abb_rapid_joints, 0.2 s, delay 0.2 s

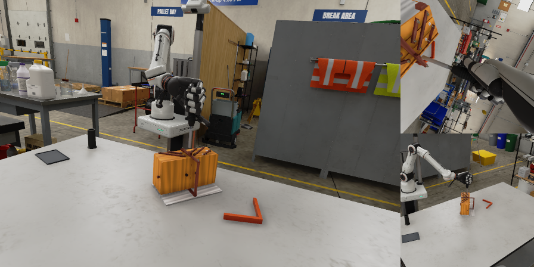R joints -39 19 104 -63 -49 -7, 540 587 328, 68 65 -34, -69 73 0, 0, tips 92 136 113, 31 50 89, 8 51 78, -17 52 67, -42 62 70. Torso joints 482. Base. Camera 1173 1024 503, -81 -51 -30, -56 82 10
MoveAbsJ [-39.3,19.2,104.1,-63.4,-49.2,-7.2], vmax, fine, tool0;
g_MoveTo 0.0;
Set_thumb [91.6,135.8,113.2];
Set_index [31.1,49.7,88.7];
Set_middle [8.1,50.6,78.3];
Set_ring [-17.5,51.9,67.4];
Set_little [-41.8,62.1,70.4];
Set_torso [482.1];
Set_base [0.0,0.0,0.0];

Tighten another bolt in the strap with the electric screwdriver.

MoveAbsJ [-41.7,27.1,93.2,-65.8,-46.1,-4.2], vmax, fine, tool0;
g_MoveTo 0.5;
Set_thumb [90.9,135.3,113.4];
Set_index [31.1,50.5,86.6];
Set_middle [7.7,53.8,78.9];
Set_ring [-17.5,54.0,65.7];
Set_little [-41.9,63.0,69.9];
Set_base [0.0,0.1,0.0];
